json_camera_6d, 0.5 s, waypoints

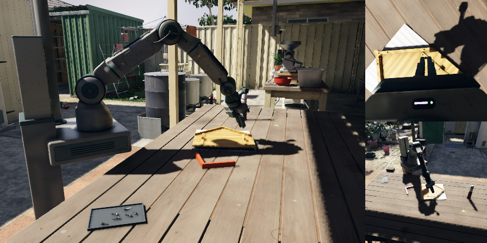R 289 16 1377, 39 78 49, 62 17 -76, 6. Base. Camera 451, -1 -97 -25
{"arm": {"position": [0.289, 0.016, 1.377], "rotation": [0.679, -0.601, 0.421, 0.624, 0.172, -0.762], "gripper": 0.006}, "base": [0.000, 0.000, 0.000]}

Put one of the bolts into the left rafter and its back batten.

{"arm": {"position": [0.292, 0.039, 1.398], "rotation": [0.673, -0.629, 0.390, 0.620, 0.191, -0.761], "gripper": 0.000}, "base": [0.000, 0.000, 0.000]}
